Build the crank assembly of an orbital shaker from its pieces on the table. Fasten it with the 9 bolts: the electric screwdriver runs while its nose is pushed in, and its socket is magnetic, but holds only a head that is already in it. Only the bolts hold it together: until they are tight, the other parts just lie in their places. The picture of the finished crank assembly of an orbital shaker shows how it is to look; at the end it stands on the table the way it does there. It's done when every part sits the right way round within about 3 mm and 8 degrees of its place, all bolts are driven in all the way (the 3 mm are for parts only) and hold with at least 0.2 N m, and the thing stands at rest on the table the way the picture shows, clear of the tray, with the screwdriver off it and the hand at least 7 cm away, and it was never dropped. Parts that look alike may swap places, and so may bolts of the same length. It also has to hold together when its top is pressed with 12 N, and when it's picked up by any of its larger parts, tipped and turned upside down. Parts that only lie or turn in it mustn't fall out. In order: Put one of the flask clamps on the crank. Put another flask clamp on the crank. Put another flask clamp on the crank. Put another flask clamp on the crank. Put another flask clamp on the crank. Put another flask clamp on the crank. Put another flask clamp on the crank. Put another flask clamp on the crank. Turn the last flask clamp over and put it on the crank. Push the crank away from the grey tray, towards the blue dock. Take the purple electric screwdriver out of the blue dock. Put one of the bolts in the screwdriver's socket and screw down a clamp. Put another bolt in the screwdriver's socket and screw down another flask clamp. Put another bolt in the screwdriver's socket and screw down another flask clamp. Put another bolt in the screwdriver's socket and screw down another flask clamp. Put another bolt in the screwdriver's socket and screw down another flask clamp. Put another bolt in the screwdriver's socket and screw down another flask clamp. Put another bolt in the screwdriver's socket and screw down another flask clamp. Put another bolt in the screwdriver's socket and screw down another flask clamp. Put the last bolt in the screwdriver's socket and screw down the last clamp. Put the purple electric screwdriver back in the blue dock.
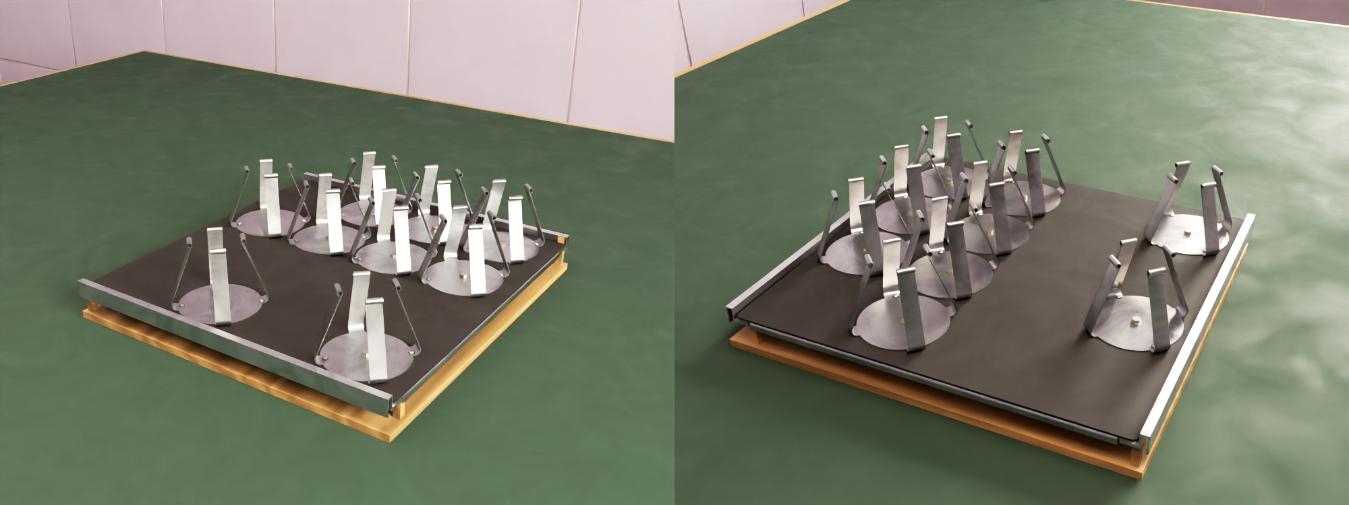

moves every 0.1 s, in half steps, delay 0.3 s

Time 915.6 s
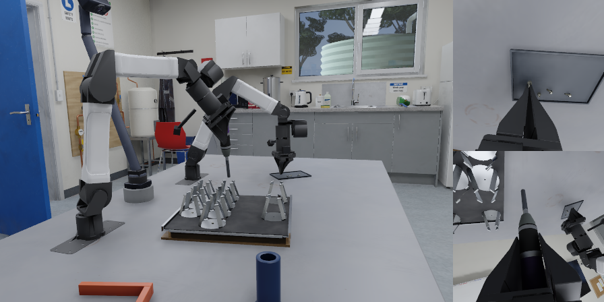C510 R501541519561575527477484596033 L557587592502599489600499508001

R661440590543456409500 L461502451469378530500
R639432578538460412500 L464504441466368533500
R605424568531468423500 L471502434465364538500
R568422557527476438500 L481494426463362543500
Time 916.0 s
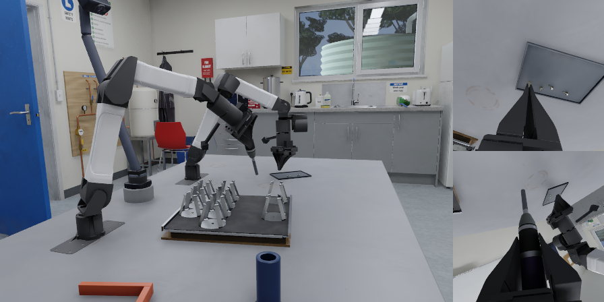C510 R522546532569554548459476588033 L554583590501598483594505533001

R539424545 L491488424463362547500
L501480422462364550500
L508474423461366554500
L520466425463368558500
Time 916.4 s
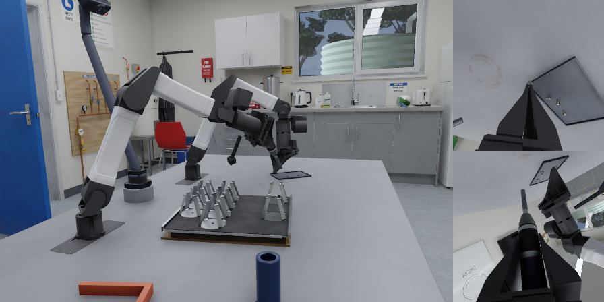C510 R539546540573529563441480578033 L549583583501595469558525578001

L528458431463372562500
L533454433462374567500
R509460512 L537450438459378570500
L542446442457384569500
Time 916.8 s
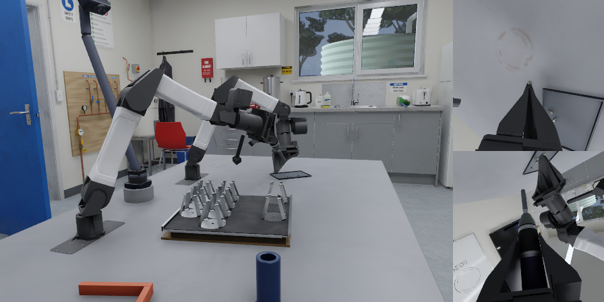C510 R540543543572521566437482575033 L549581575503589455497545589001

L538448450460402561500
L532450457467424548500
L523456465475448534500
L511464474484468524500
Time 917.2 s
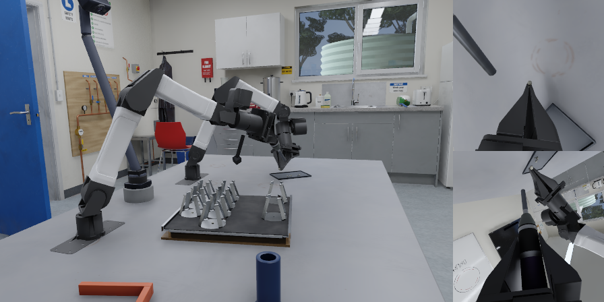C510 R540543543572520566436482575033 L553575567506582444439548563001

L503474481
hold
hold
hold
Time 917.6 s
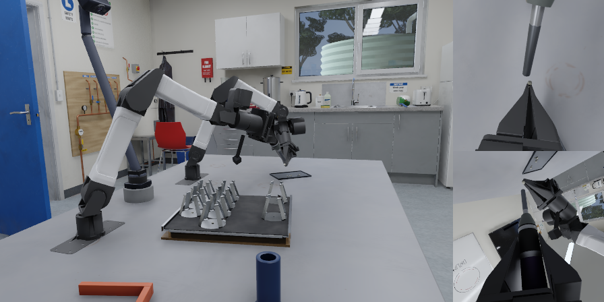C510 R540543543572520566436482575033 L556570562508576436415539535001

hold
L497494497
hold
hold
